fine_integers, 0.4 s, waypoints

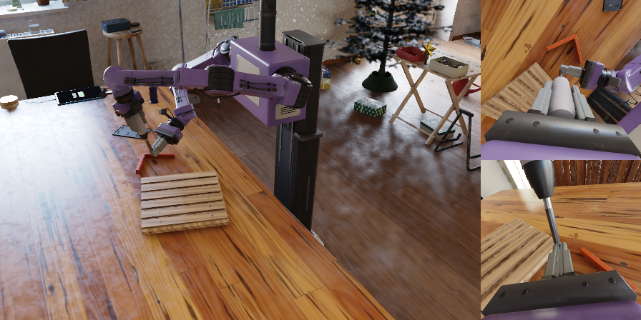R 521 -10 93, 79 45 -42, 50 -87 -1, 1. L 573 22 237, -29 -17 -94, -81 -48 33, 37. Base. Camera 883 1519 987, -37 -77 -52, -90 43 0
52050,-987,9255,-23556,-6203,-14995,133,57286,2182,23693,24592,-14078,-2362,3661,0,0,0

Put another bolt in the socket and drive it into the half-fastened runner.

51610,-1141,8196,-23529,-6200,-15033,0,57187,2153,23668,24588,-14057,-2410,2719,8,0,-4
